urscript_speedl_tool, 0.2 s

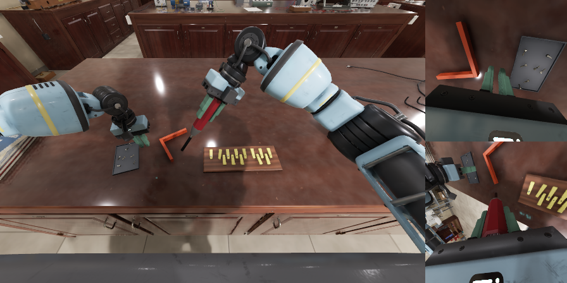R -21 291 348, -55 81 -22, 75 59 30, 33. L -275 452 368, 10 99 4, -97 10 -21, 12. Base. Head 0 50. Camera 511, 0 77 64, 100 0 0

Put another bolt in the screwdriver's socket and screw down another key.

speedl(in_tool([0.000, 0.000, 0.000, 0.00, 0.00, 0.00]), a=5) # right
rq_move(255) # right
speedl(in_tool([-0.062, 0.157, 0.004, -0.28, 0.05, 0.74]), a=5) # left
rq_move(227) # left
set_base([0.000, 0.000, 0.00])
set_head([0.00, 0.00])
